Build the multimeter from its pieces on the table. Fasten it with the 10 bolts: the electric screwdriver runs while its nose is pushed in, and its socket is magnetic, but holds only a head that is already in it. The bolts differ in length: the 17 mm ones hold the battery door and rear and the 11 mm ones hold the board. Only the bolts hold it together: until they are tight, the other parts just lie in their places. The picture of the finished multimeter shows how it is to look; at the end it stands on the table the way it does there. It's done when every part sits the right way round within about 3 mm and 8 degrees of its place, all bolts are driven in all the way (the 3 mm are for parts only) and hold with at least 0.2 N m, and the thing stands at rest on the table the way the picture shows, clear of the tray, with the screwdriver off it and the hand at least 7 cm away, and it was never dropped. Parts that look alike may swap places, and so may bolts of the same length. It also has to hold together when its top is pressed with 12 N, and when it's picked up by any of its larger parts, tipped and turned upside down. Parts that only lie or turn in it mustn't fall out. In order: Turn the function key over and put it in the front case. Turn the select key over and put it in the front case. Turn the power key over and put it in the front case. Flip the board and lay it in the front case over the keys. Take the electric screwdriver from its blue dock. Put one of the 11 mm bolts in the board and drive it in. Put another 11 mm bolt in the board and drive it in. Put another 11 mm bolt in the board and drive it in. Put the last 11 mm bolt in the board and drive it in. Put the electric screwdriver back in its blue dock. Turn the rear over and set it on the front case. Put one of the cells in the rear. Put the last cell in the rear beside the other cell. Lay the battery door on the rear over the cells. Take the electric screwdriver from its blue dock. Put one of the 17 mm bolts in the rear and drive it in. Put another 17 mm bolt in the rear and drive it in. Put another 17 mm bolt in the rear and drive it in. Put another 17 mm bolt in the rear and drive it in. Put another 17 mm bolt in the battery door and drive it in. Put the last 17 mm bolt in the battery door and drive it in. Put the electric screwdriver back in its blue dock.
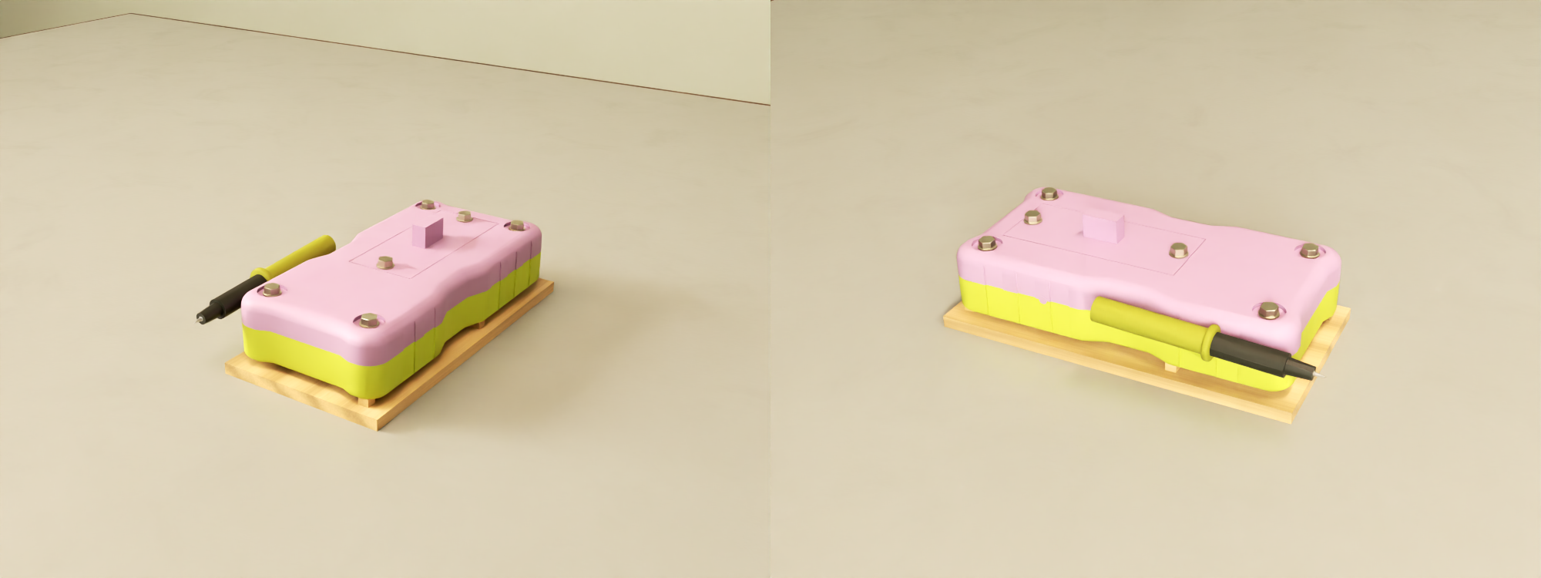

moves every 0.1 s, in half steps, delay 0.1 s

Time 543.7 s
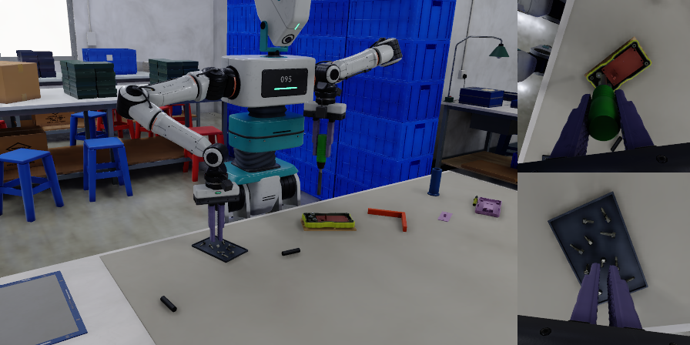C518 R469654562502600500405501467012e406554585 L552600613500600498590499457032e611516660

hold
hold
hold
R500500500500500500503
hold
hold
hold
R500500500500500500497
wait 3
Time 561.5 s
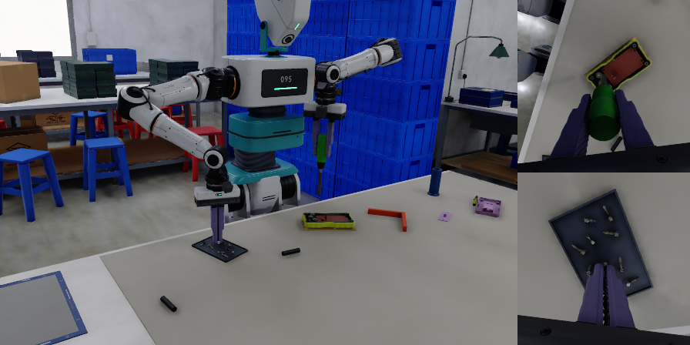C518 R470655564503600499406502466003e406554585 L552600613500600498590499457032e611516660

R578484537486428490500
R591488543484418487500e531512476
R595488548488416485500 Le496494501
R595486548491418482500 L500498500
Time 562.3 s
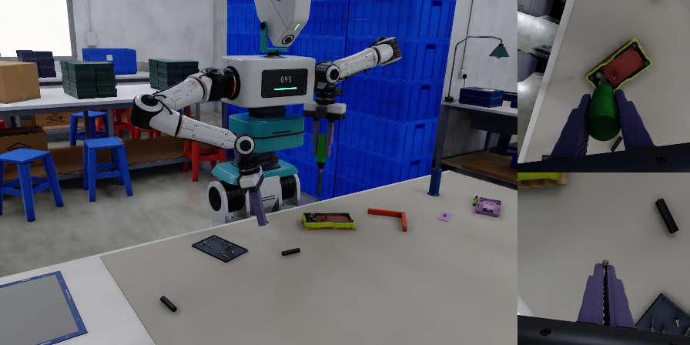C518 R509647583528596499493501400003e419559576 L552600613500600498590499457032e610516660

R582490548508442469500
R571492546513460461500e509508497
R563494543517476455500
R557494539521484454500
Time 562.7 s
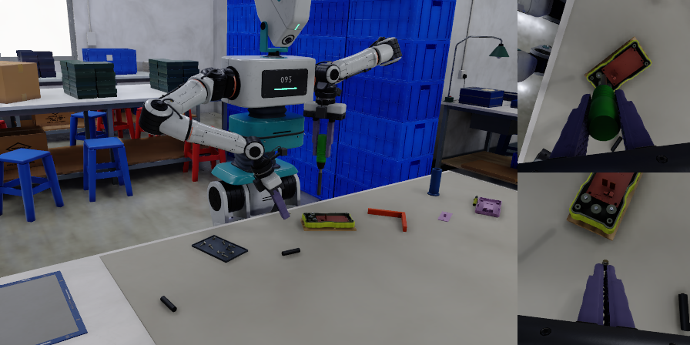C518 R527645594545587520538502408003e425562573 L552600613500600498590499457032e610516660

R554494537521488454500
R553496534522490456500e497556520
R550496532523490457500e495582534
R549494535523488457500
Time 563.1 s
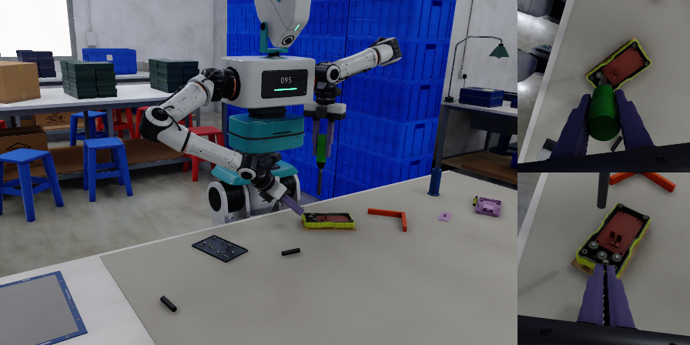C518 R539643602568563538548501413003e425570575 L552600613500600498590499457032e610516660

R550492537524488457500e514604555
R545490535524490461500
R534492528520494469500
R521494518513496478500
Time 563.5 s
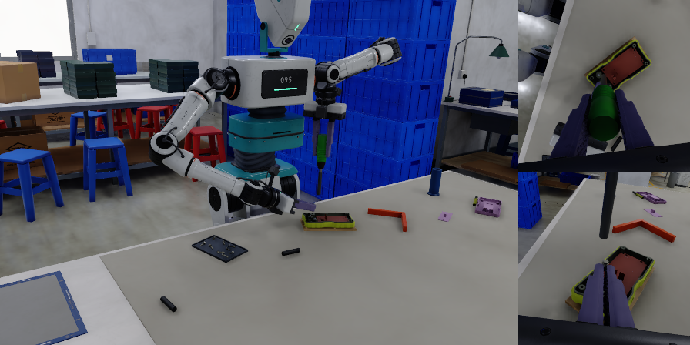C518 R549642610578531554556501417003e428591586 L552600613500600498590499457032e610516660

R509498507
hold
R500500500
hold
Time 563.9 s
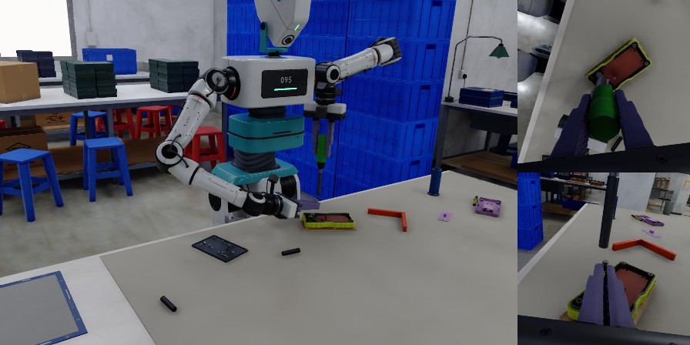C518 R552641612580520557558500418003e431597589 L552600613500600498590499457032e610516660

hold
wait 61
R501498502
R501494504497500503500
R502490506494500507500
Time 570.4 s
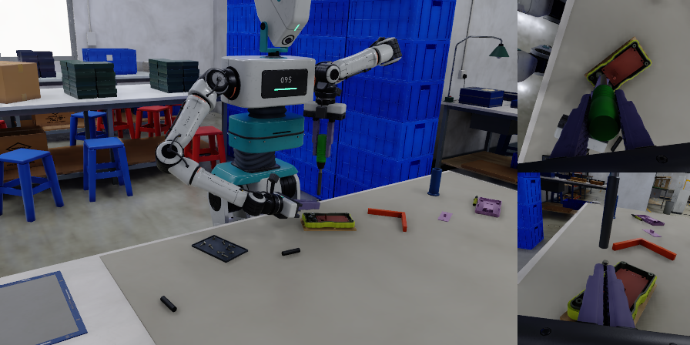C518 R552641612580521557558500418003e431596589 L552600613500600498590499457032e610516660

R503486509493500511500
R502486512493498511500
R500486506
R499490503499500503500
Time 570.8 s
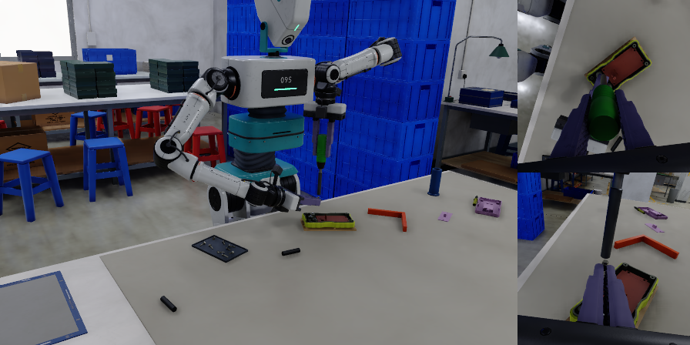C518 R553638614578529556558500419003e430592585 L552600613500600498590499457032e610516660

R500492500
hold
R498498501
R498498501503500497500
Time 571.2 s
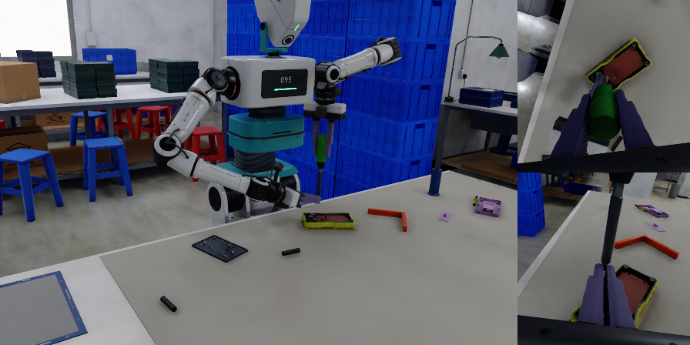C518 R553637614578530555558500419003e430590584 L552600613500600498590499457032e610516660

R498498501507500491500
R501498502508500488500 L502500499499504498500
R503498501507500489500 L503500501501512497500
R503496501504500492500 L503500501501526497500
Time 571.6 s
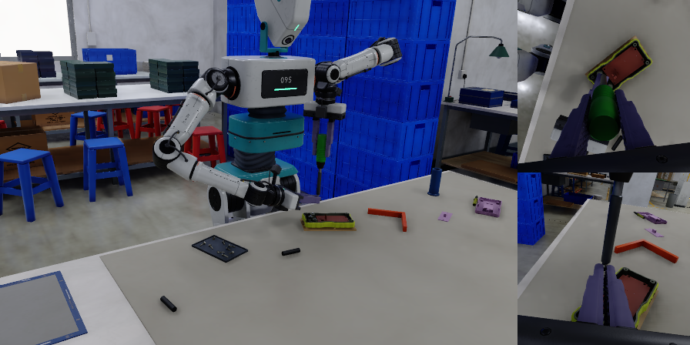C518 R553637614579524556558501418003e429593587 L552600613499600498590500456032e611516660

L500500500499542498500
R501496502 L500500500499554498500
L500502500499558498500
L500502500500558500500
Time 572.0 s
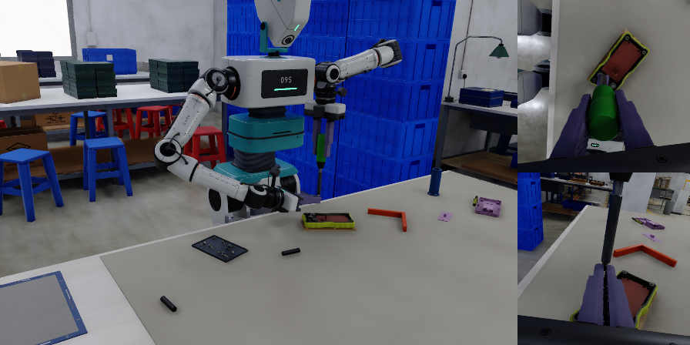C518 R553637614580521556558500418003e430595588 L551599613499600498573499432032e611518660

L500502500500560500500
R500498500 L500502500498560501500
L500502500497560499500e503506501
L500498500500554500500
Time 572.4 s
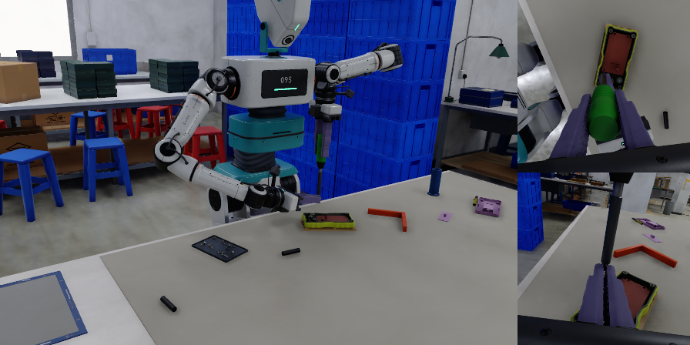C518 R553636614580520557558500418003e430595588 L551600614499600499535499407032e613521659

L497498499500546500500
L497498499498530501500
L500498500498506501500
R500500500 L500498500498490501500
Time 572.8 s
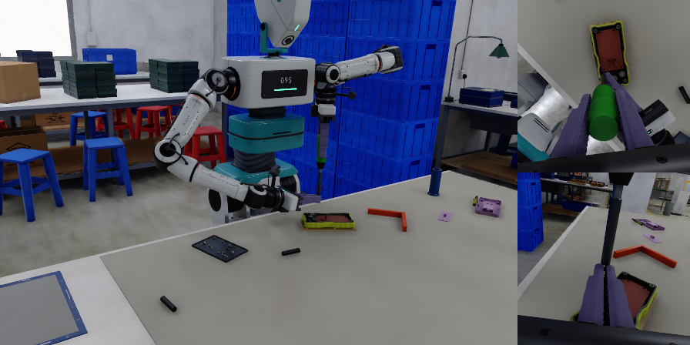C518 R553636614580520557558500418003e430595588 L551600615498600499502499400032e613523659

R500498500 L499498498500484500500
L499498498500486500500
R500496500
hold
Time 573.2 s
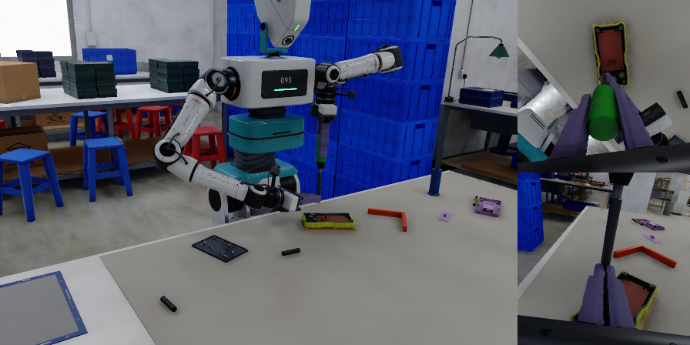C518 R553636614580520557558500418003e429595588 L551600614498600499511500401032e613522659

hold
hold
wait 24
R500500500502500499514
R500500500502500499511
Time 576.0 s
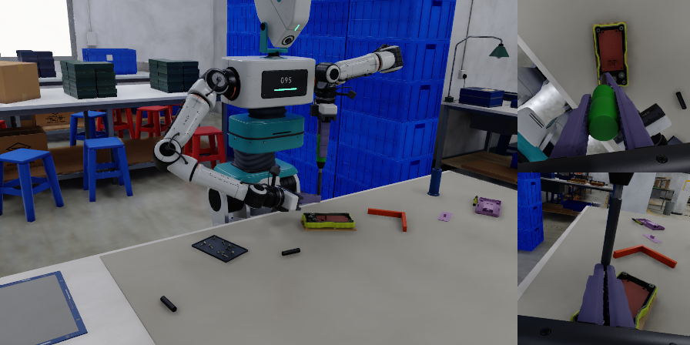C518 R553636614580520557558500418003e429595588 L551599614498600499512499401032e613522659

hold
hold
R500500500
hold
hold
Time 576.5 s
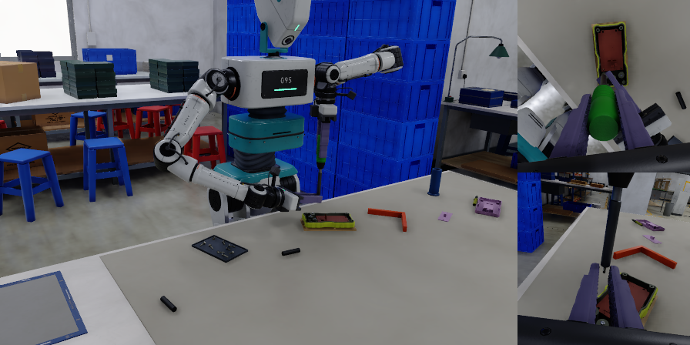C518 R553636614580520557558500418014e430595588 L551600614498600499512499401032e613522659

hold
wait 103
R495500498
R486498492
R475498484498498501503
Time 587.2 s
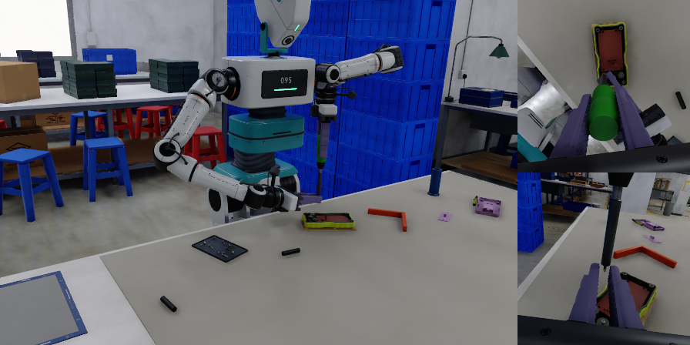C518 R552636614580520557558500418014e429595588 L551600614498600499512499401032e613522659

R459502475494492507500
R443508468488482513500 L498504501
R431516464481470522500 L500516500
R421522459473462529496 L500528500
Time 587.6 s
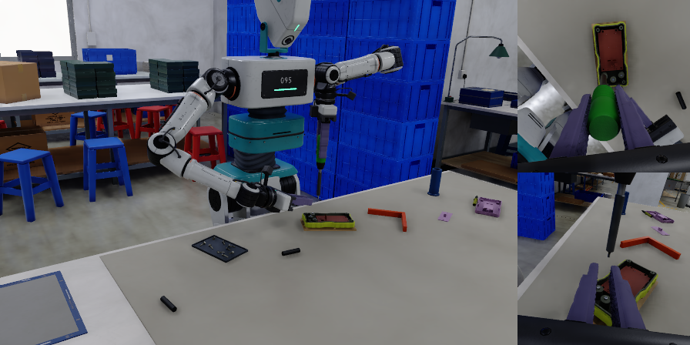C518 R542637608572529562565499424017e426589586 L550601614498600499512499401032e613523659

R415522455467458532500e513442459 L500536500
R412524452464456528500 L500542500
R411524450460456525506 L501542502
R410524448460456524500 L502538499
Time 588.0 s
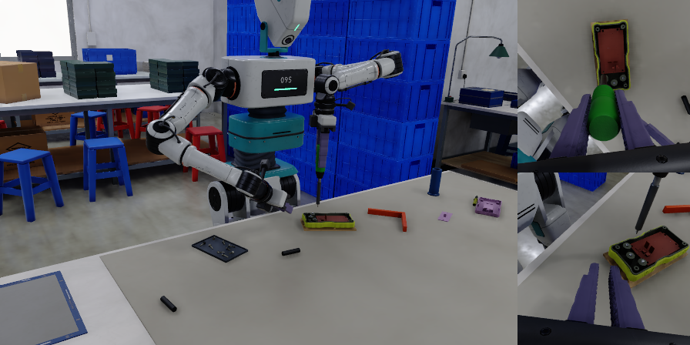C518 R524642599542559569586499448013e427578578 L551609614498600499512499401032e613526658

R412524447456456520500 L500530500
R414522447455456517500 L500520500
R415522444455456512500
R416522441454456509500
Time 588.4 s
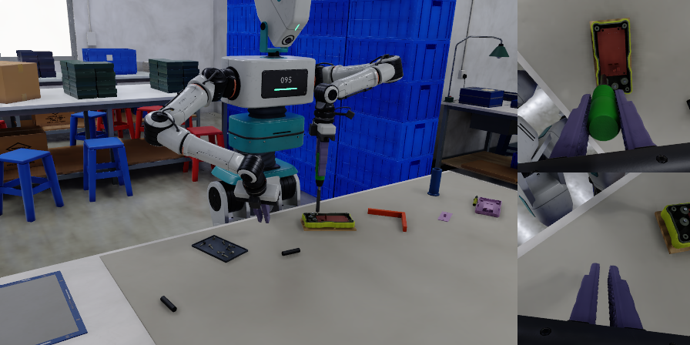C518 R505647588512583554598500478013e427571575 L551616614498600499512499401032e613530657

R418520441455456504500e466466506
R420516440454456502500 L500498500
R424514439454458498500
R432512444459460494500
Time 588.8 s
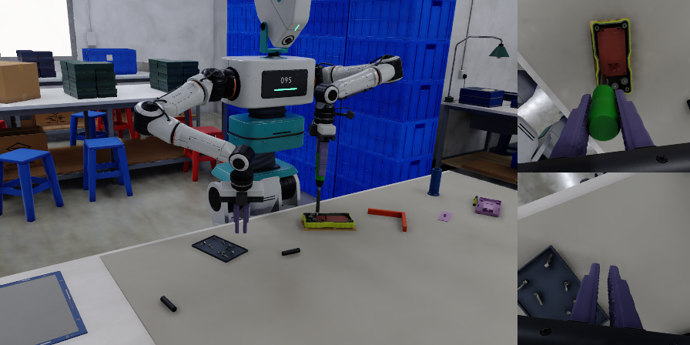C518 R486651576496597523599501511013e419564576 L551616614498600499512499401032e613531657

R448510457467468493500
R466508472479480495500
R484504487490490497500
hold
